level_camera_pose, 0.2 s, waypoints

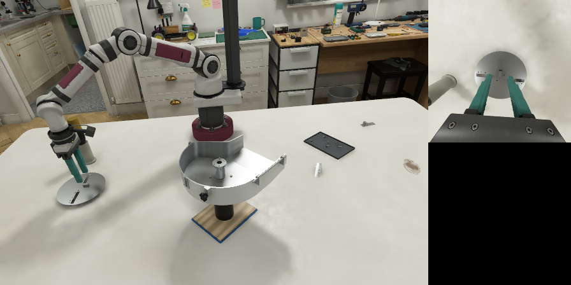R -479 547 690, 0 100 2, 2 2 -100, 36. Camera 613, -5 56 83, 100 9 0
R380637423500600502502502400036

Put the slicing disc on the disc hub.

R380637422500600501502501400036
